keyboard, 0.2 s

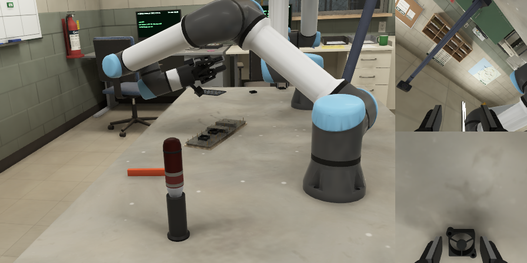R 440 434 2119, 0 100 0, -99 0 -11, 47. L 67 210 1413, 96 -26 8, 13 69 71, 48. Camera 463, -2 31 95, 100 5 0

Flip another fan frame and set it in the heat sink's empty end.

R> f1
